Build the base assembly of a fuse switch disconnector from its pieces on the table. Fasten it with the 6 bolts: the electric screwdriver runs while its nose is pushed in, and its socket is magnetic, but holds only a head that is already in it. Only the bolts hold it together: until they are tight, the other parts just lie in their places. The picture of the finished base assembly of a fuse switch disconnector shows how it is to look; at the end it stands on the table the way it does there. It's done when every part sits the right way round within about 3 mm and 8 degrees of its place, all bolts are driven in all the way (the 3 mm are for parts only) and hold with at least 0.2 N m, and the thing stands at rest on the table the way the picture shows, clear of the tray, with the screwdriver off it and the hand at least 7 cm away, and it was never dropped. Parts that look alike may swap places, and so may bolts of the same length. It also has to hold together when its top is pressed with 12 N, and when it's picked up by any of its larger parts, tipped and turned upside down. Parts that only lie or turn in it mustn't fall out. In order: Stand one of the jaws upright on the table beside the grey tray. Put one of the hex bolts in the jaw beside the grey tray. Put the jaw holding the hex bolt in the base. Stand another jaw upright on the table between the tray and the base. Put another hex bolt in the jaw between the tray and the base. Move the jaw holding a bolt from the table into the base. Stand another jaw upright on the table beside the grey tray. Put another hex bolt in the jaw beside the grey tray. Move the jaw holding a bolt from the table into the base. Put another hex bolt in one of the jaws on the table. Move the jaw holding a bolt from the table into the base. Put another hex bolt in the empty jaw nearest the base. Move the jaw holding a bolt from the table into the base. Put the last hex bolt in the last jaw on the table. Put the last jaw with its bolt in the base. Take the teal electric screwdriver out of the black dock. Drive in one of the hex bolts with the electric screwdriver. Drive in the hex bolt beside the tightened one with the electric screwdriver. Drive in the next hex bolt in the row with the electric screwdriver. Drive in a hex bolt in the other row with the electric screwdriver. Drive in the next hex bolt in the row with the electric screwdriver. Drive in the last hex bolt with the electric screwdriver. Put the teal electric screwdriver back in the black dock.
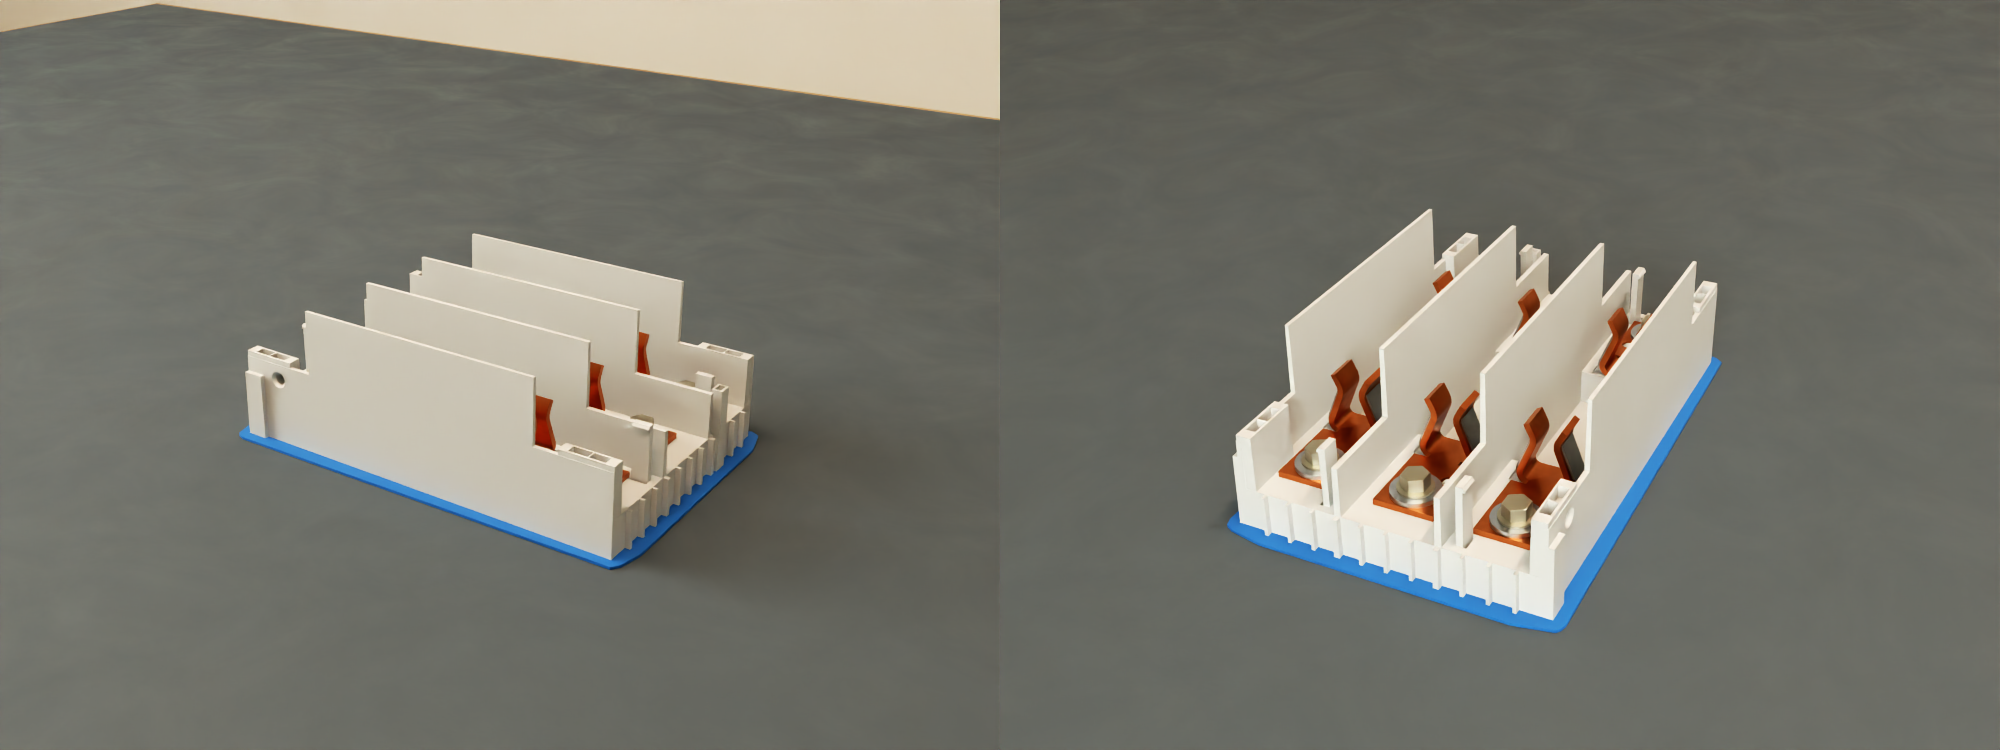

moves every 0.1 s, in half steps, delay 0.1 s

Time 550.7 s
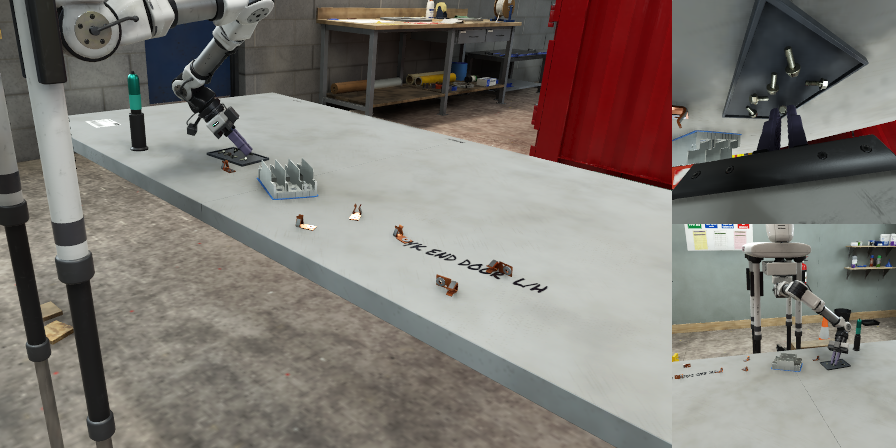C523 R446610635566575501499499600010e454510580

R495460478499500522500
R495466472500502530500
R494478468500502536500
R496490466498502538500
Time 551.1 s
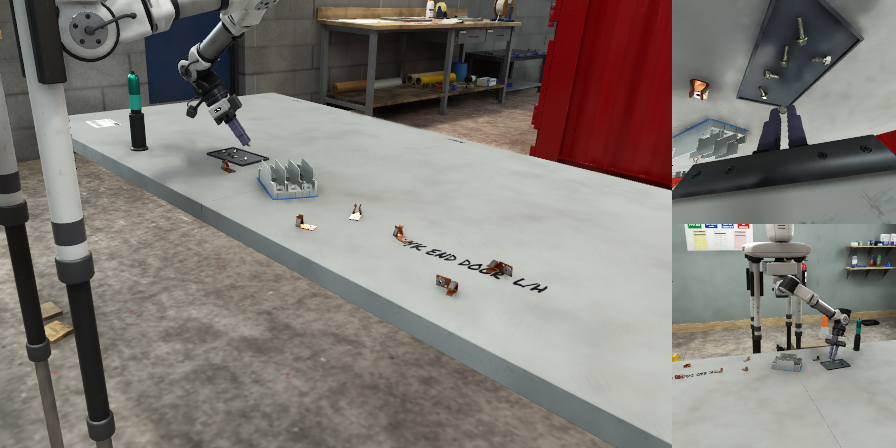C523 R445603630550587500500500600010e461504569

R496498464500502540500
R494502464500502540500
R492502464500500538500
R490502464500500538500
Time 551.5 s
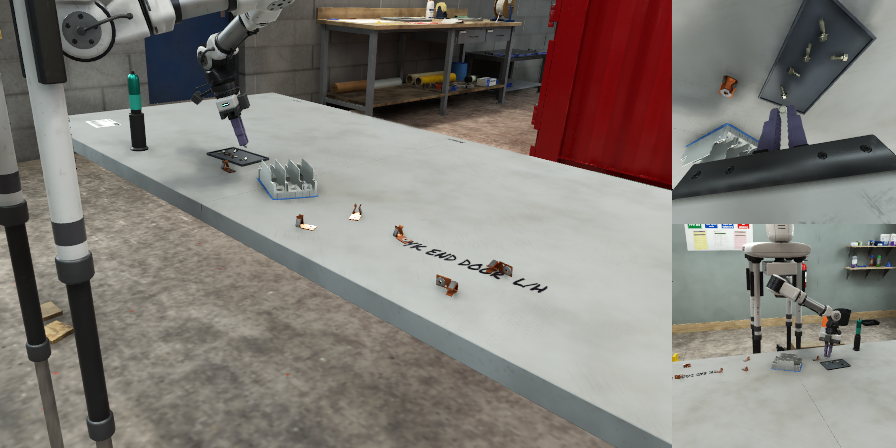C523 R444603622524597500501500600010e470504553

R490500464500502538500
R492502464500502540500
R492502464500502540500
R494500464500502538500
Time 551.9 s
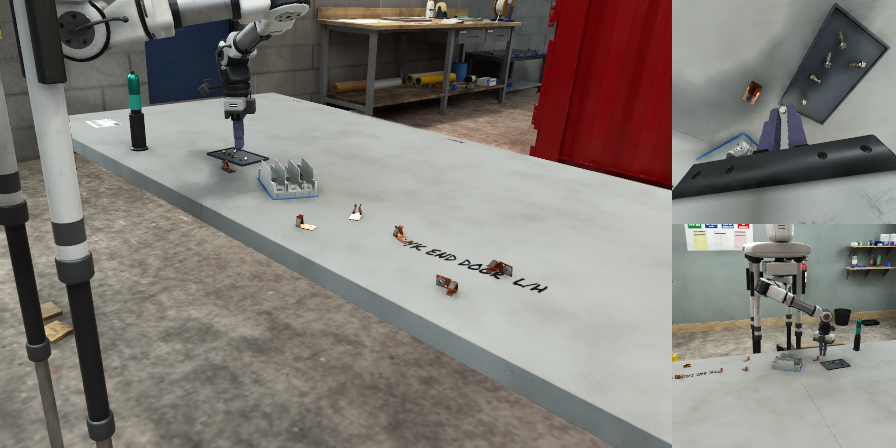C523 R442603615497600500502500600010e476510538

R494500462500500538500
R494500462500500538500
R494504462502502538500
R492510464502502538500
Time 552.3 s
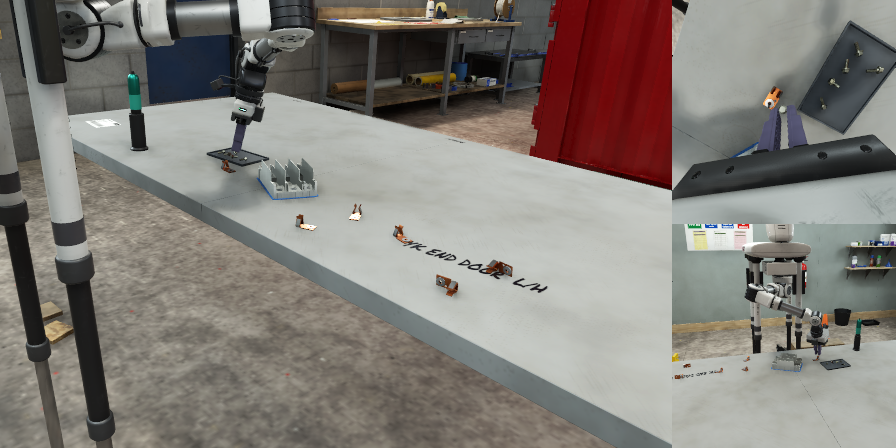C523 R440603607471596501502500600010e479519524

R492518470504500532500
R495528480503500524500
R495532488503500514500
R498528496500500506500
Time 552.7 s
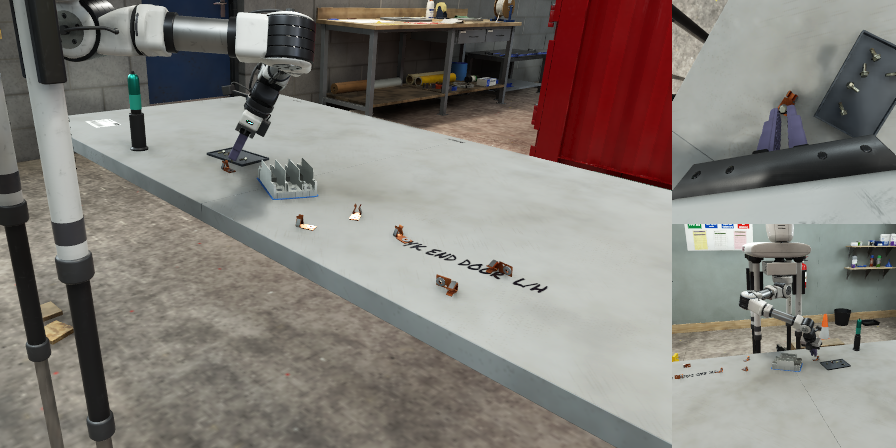C523 R439608603454589503503498600010e479529516

R498516498
R500506500
hold
R500500500
hold
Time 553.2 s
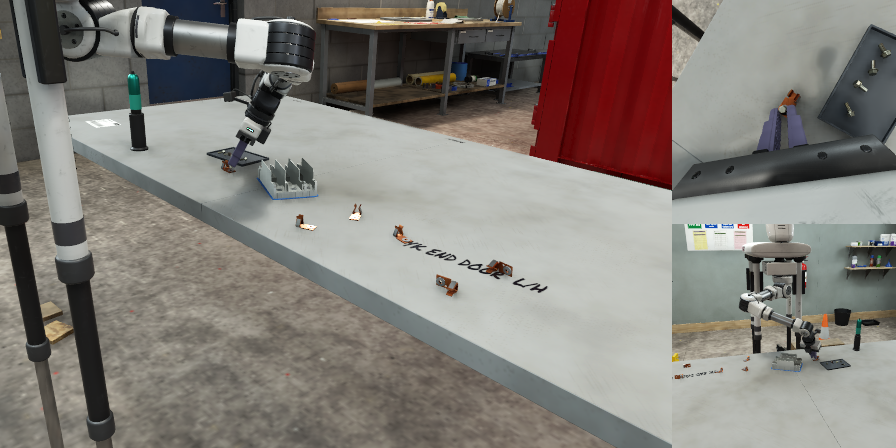C523 R439610603453588503503498600010e479531516

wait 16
R502504500
R502506502
R502508502
R500508500
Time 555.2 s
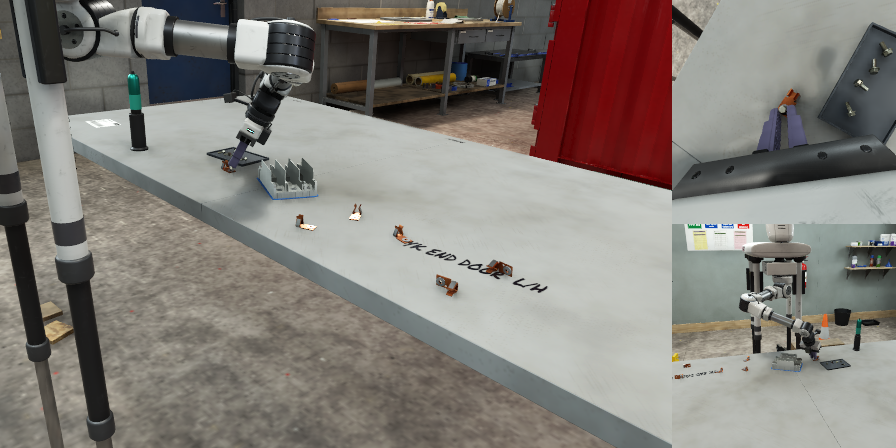C523 R439611603453588503503498600010e479531516

R498508500500500504500
R496506500498500508500
R498506500497500516500
R498508500495500520500
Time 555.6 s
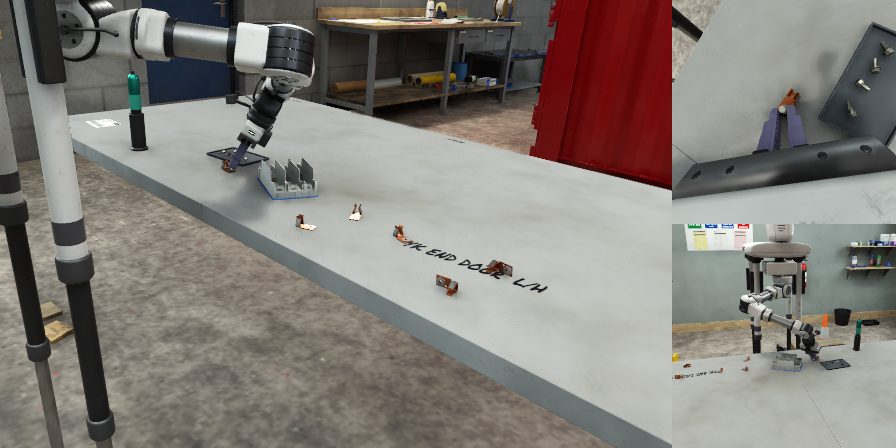C523 R439612603448586502503499600010e479534516

R500508502497500518500
hold
hold
R500502500
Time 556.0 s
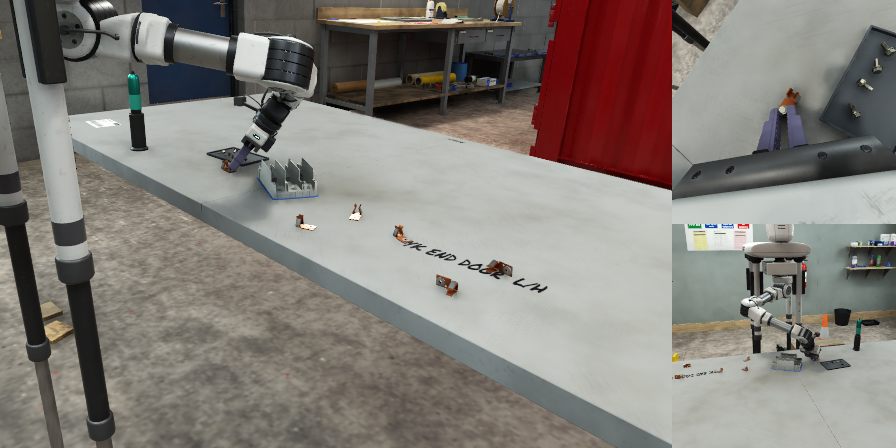C523 R439613603442581501503501600010e478538517

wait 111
R500502500500500500515
R500502500500500500507
hold
hold
hold
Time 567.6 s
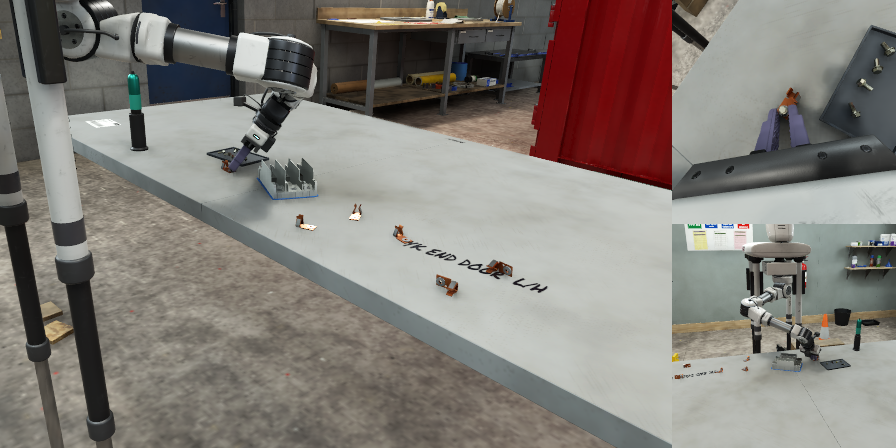C523 R439613603442581501503501600017e478538517

hold
R502496500
R504490500
R506484502500498498496
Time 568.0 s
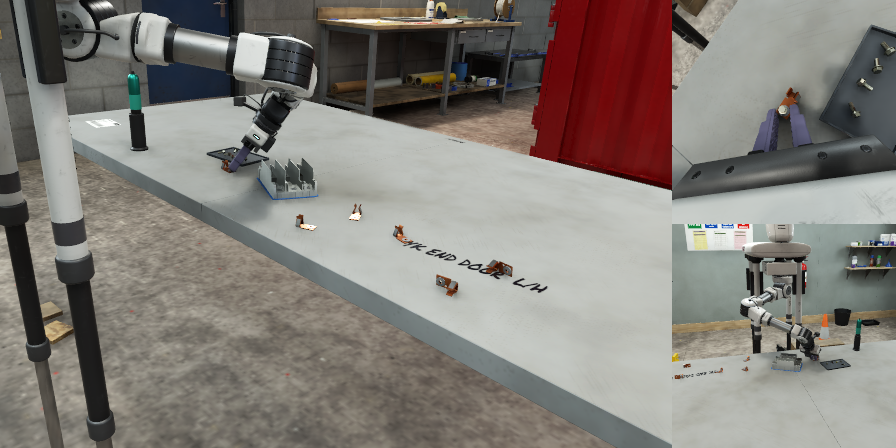C523 R439612603442581501503501600017e478537516

R506482502500492494500
R502482502501484488500
R498486502503478484500
R494490504503474480500
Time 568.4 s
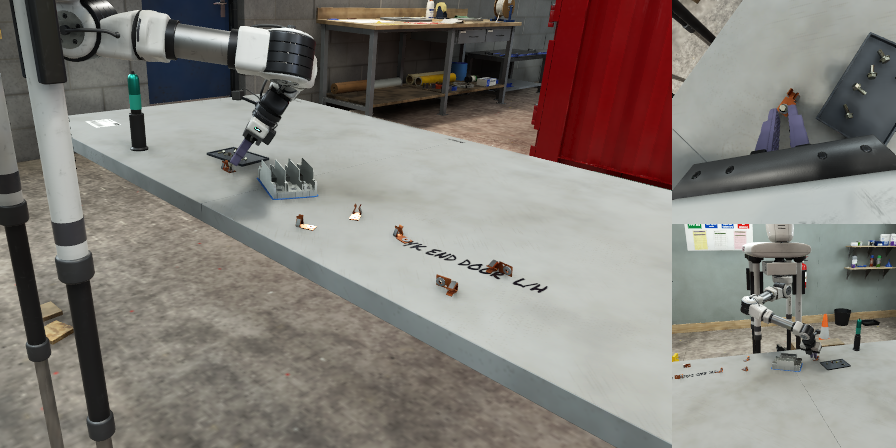C523 R440609603448585496493500600013e479533519

R490492507503472478500
R490494507505470476500
R490494507507470476500
R490494505507470476500
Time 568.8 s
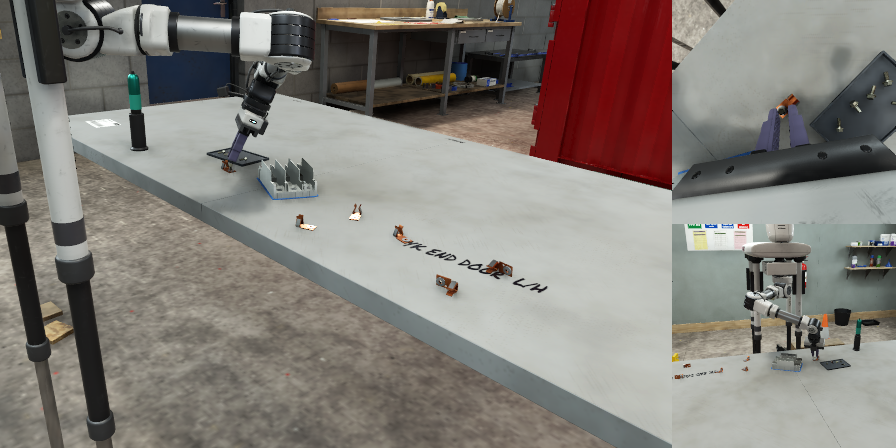C523 R438607604464593490472500596013e479526527

R492494504507470478500
R490494505509470478500
R490494505511470479500
R490494505513470479500
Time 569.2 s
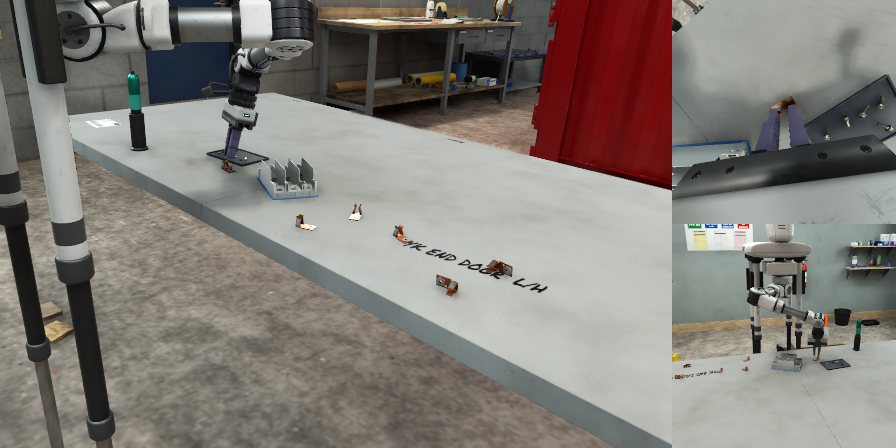C523 R436606605482598490452500588013e478520532

R492494504513470479500
R494496504513472481500
R492500506515476485500
R494504506514482491500
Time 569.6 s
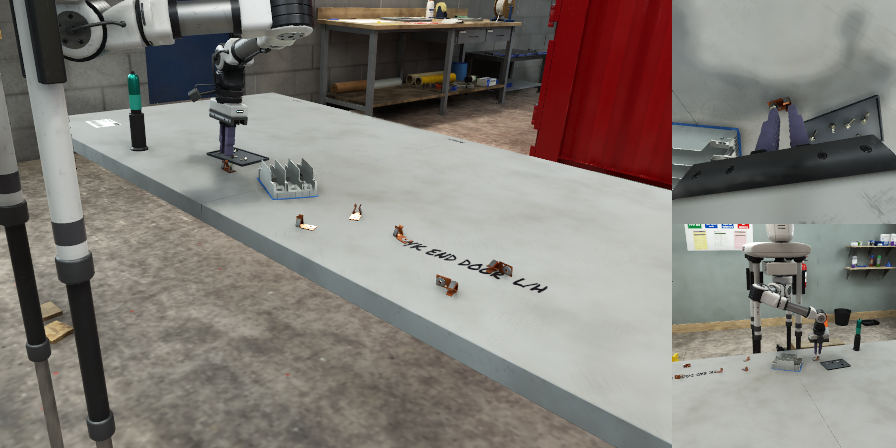C523 R435605607496600498436499577013e478515534

R496506504510488495500
R498506502
R500504500502498500500
hold
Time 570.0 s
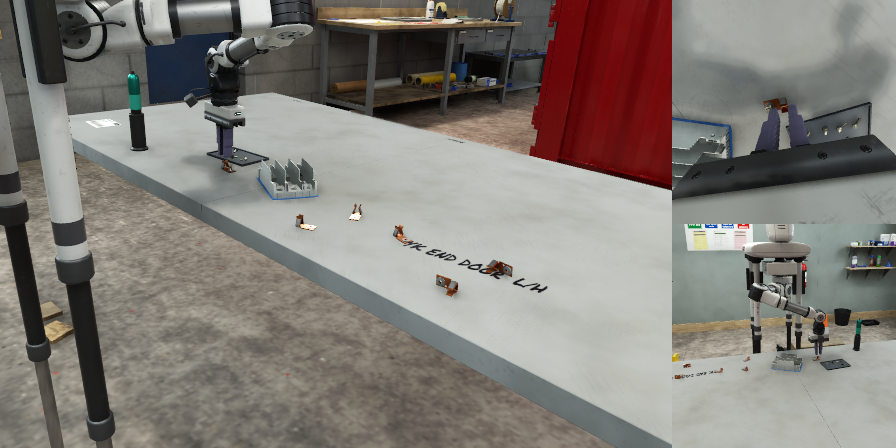C523 R434606607498600502432497573013e478515533

hold
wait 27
R498502500498498498500
R496508500498498496500
R496516502496498496500
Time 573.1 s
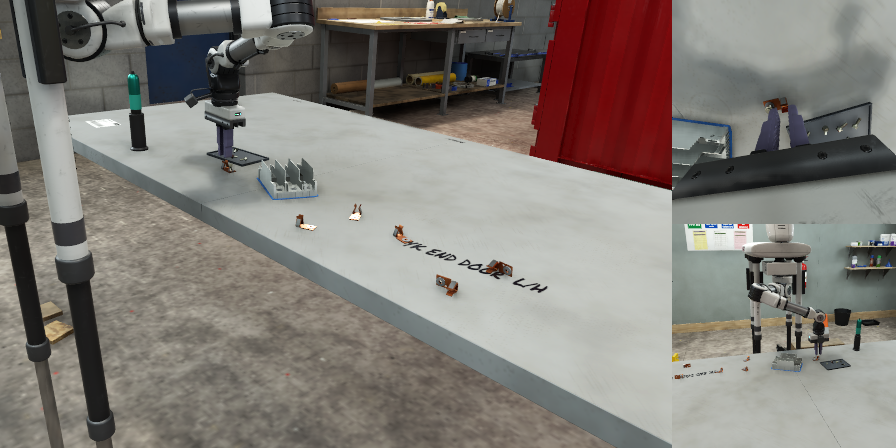C523 R434607607499600502431498572013e477515534

R498522502
R502524502
R502522500500500498500
R500518500
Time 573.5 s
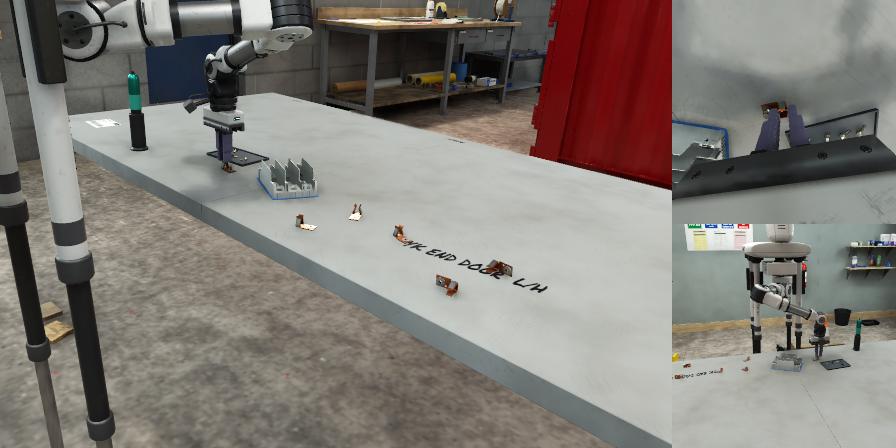C523 R434611608500600500431500572013e477518537

R500512500
hold
hold
R500498500500500500486
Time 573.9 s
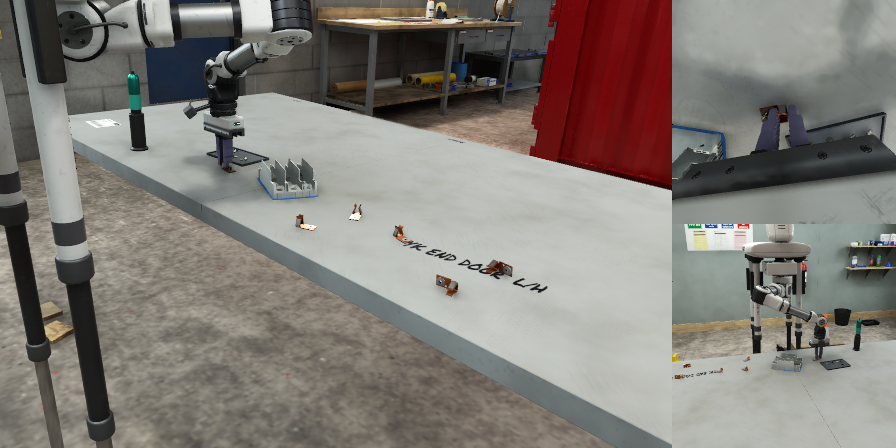C523 R434613607501600500431500572013e477519537

hold
R500500500
hold
hold
hold
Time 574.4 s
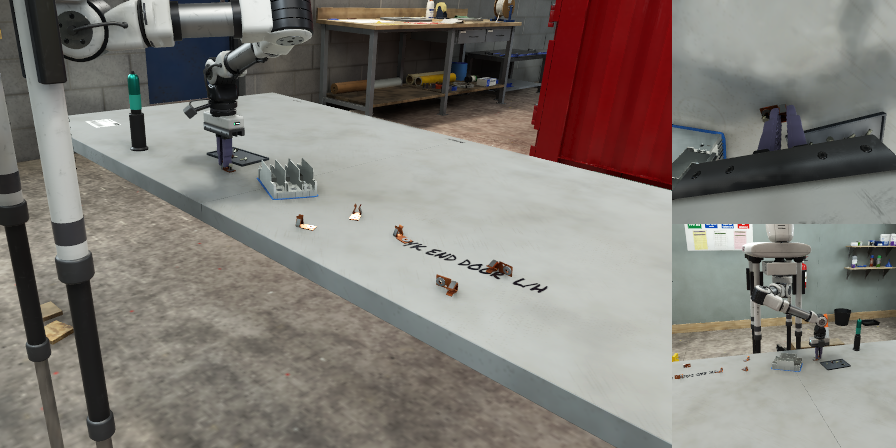C523 R434613607501600500431501572009e477518537

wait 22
R500496500
R500490500
R502476498
R504460496
R509440489500504502500
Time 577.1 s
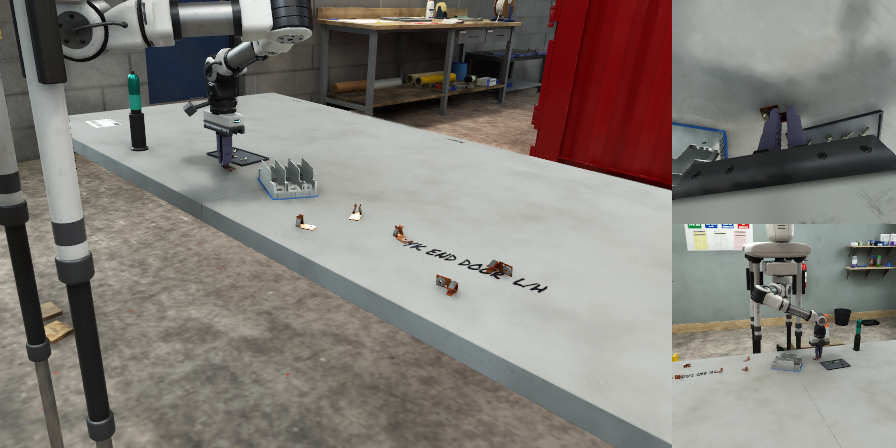C523 R434610607501600500431500572009e477515536

R519424479500508502500
R530422464500512500500
R542438452500514500500
R555462439500518500500
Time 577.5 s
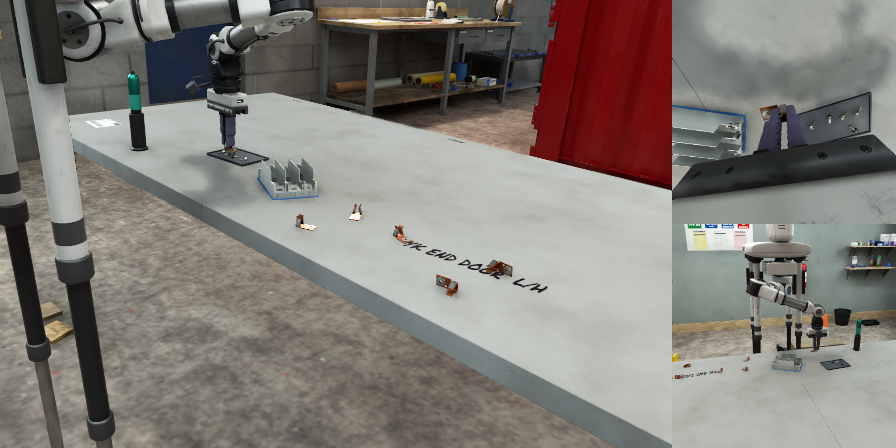C523 R439595602500600501435500576009e477506523

R564484427500522500500
R570498418500526500500
R572504416500526500500
R574504416498526500500
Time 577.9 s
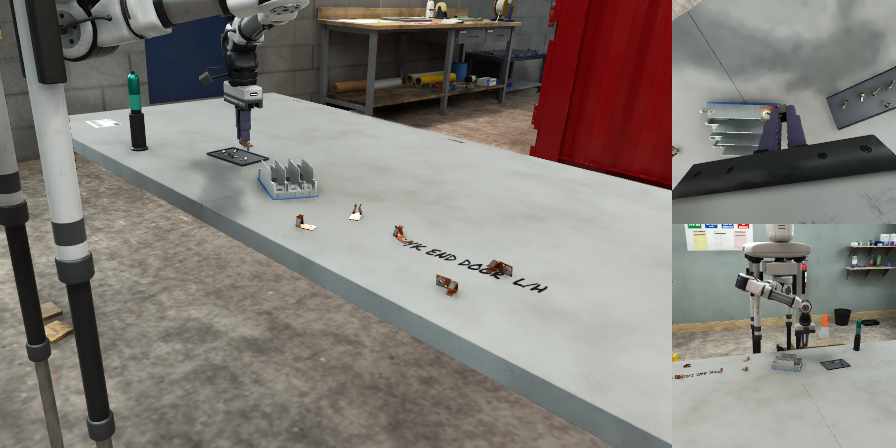C523 R452592587500600501449499586009e475503502

R574504418498524500500
R568508426500522500500
R557518439500518500500
R540530458500514500500
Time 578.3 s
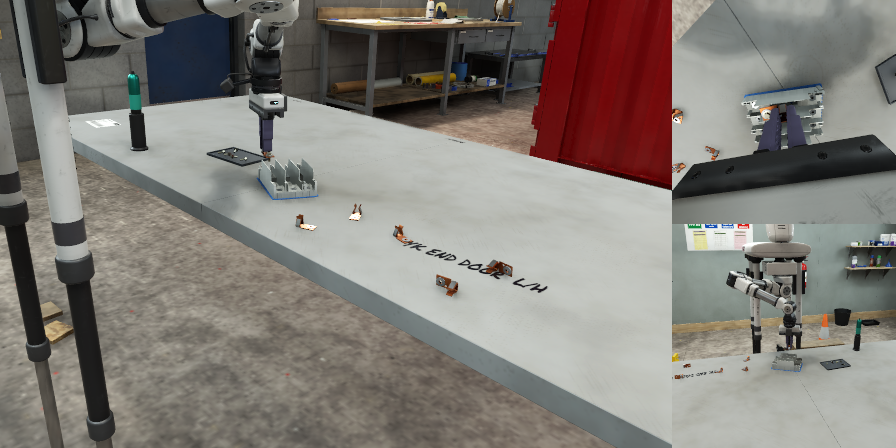C523 R466593571500600501463499593009e469503485

R521542481
R506542496
R500534502
R498520500
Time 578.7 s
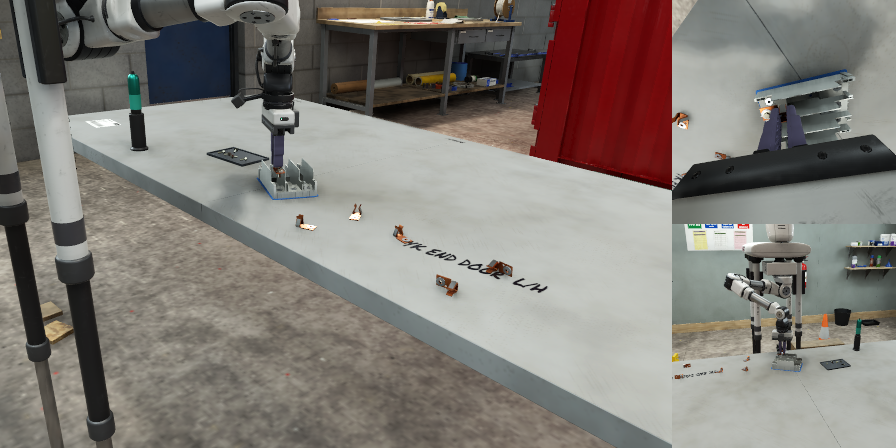C523 R470601567500600501468499595009e470507484

R498508500
hold
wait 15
R500502500500502500500
R502506500
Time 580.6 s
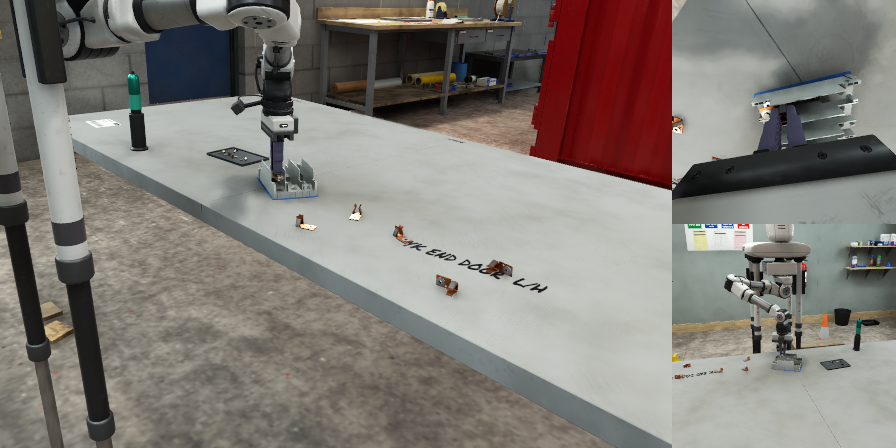C523 R470603567500600501468499595009e470508484

R500506500500502498500
R500506498
R500508496
R500510496
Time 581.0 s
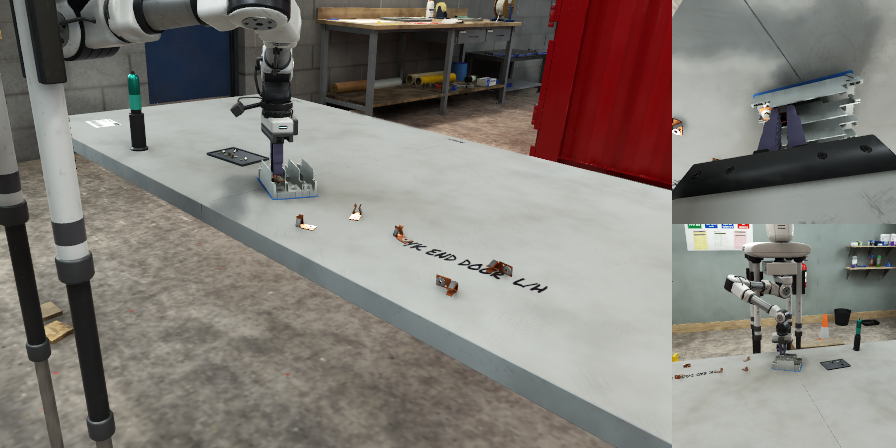C523 R470604567501600501469500595009e470508484

R500510498
R500508498
R500510498
R500510498
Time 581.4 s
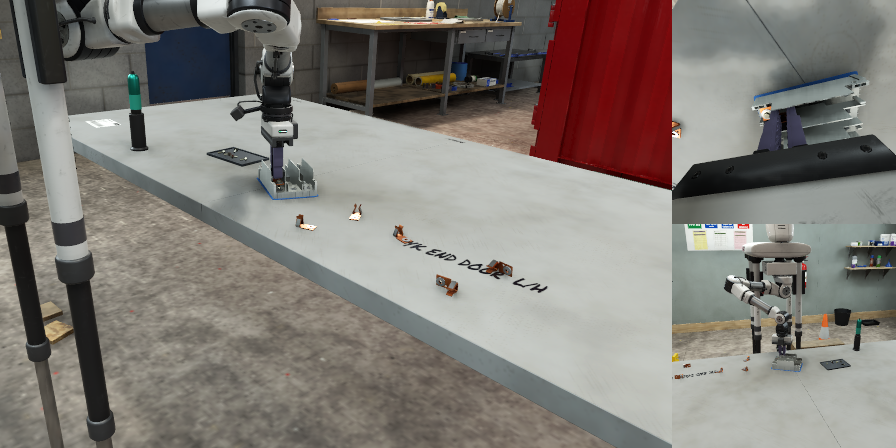C523 R470606566501600501469500595009e470509484

R500512500
R500510500
R500510500
R500506500
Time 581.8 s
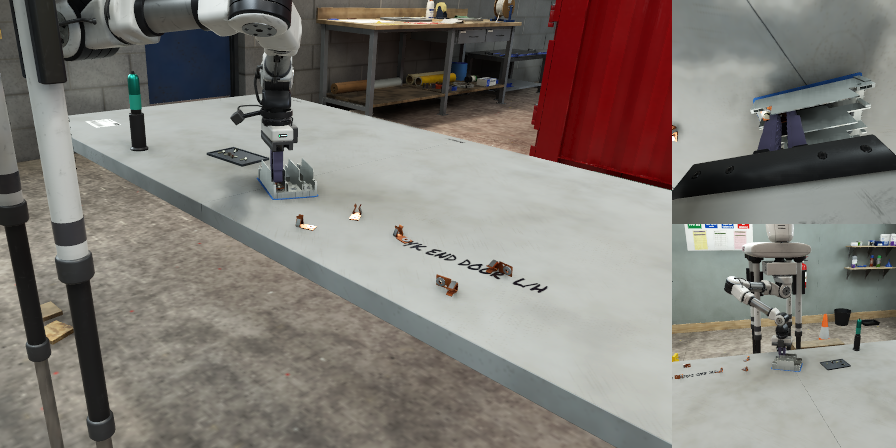C523 R470608566501600501469500595009e471511485

R500504502
R500502504
hold
R500500500
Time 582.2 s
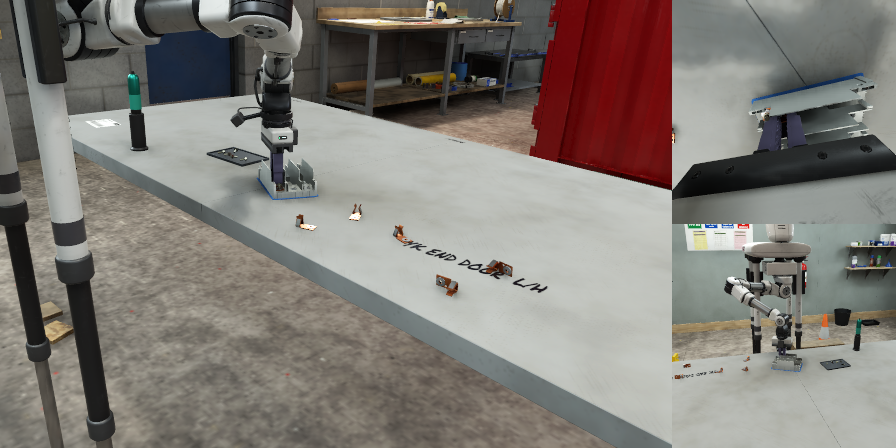C523 R470609566501600501469500595009e471511485

R500500498
R502500496
R502500498
R504502500
